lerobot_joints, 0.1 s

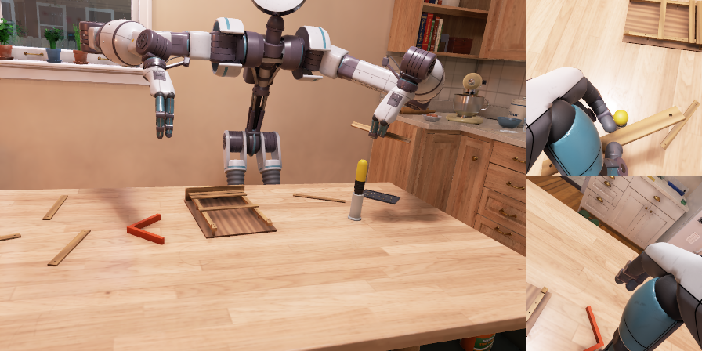R joints 111 91 -91 121 68 -57 36, 598 -479 304, 0 0 -100, 100 0 0, 119, tips 21 -13 152, 30 130 154, 6 130 154. L joints 89 46 -58 96 92 -103 3, 640 216 306, -55 23 -80, -48 70 53, 7, tips 24 -37 134, 27 -73 136, 9 -56 79. Torso joints 493. Base. Camera 1828 -565 539, -91 30 -29, 29 95 8
{"right_j1.pos": 110.6, "right_j2.pos": 91.2, "right_j3.pos": -91.1, "right_j4.pos": 121.1, "right_j5.pos": 68.2, "right_j6.pos": -56.9, "right_j7.pos": 36.4, "right_grip.pos": 100, "right_thumb_x.pos": 21.3, "right_thumb_y.pos": -13.5, "right_thumb_z.pos": 151.9, "right_index_x.pos": 29.9, "right_index_y.pos": 129.7, "right_index_z.pos": 153.6, "right_middle_x.pos": 5.7, "right_middle_y.pos": 130.4, "right_middle_z.pos": 154.5, "left_j1.pos": 88.8, "left_j2.pos": 45.5, "left_j3.pos": -57.8, "left_j4.pos": 96.2, "left_j5.pos": 91.9, "left_j6.pos": -102.9, "left_j7.pos": 2.9, "left_grip.pos": 6, "left_thumb_x.pos": 24.2, "left_thumb_y.pos": -36.9, "left_thumb_z.pos": 133.7, "left_index_x.pos": 27.1, "left_index_y.pos": -73.2, "left_index_z.pos": 136.0, "left_middle_x.pos": 9.2, "left_middle_y.pos": -55.7, "left_middle_z.pos": 78.6, "t1.pos": 492.6, "forward.pos": 0.0, "left.pos": 0.0, "turn_left.pos": 0.0}

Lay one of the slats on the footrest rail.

{"right_j1.pos": 110.5, "right_j2.pos": 91.2, "right_j3.pos": -91.2, "right_j4.pos": 121.1, "right_j5.pos": 68.1, "right_j6.pos": -56.7, "right_j7.pos": 36.4, "right_grip.pos": 100, "right_thumb_x.pos": 21.3, "right_thumb_y.pos": -13.4, "right_thumb_z.pos": 152.0, "right_index_x.pos": 30.0, "right_index_y.pos": 129.5, "right_index_z.pos": 153.6, "right_middle_x.pos": 5.7, "right_middle_y.pos": 130.2, "right_middle_z.pos": 154.5, "left_j1.pos": 93.9, "left_j2.pos": 42.3, "left_j3.pos": -63.7, "left_j4.pos": 99.5, "left_j5.pos": 91.2, "left_j6.pos": -102.9, "left_j7.pos": 15.0, "left_grip.pos": 0, "left_thumb_x.pos": 25.0, "left_thumb_y.pos": -41.9, "left_thumb_z.pos": 131.6, "left_index_x.pos": 28.0, "left_index_y.pos": -67.7, "left_index_z.pos": 133.5, "left_middle_x.pos": 9.3, "left_middle_y.pos": -55.7, "left_middle_z.pos": 78.6, "t1.pos": 493.3, "forward.pos": 0.0, "left.pos": 0.0, "turn_left.pos": 0.0}
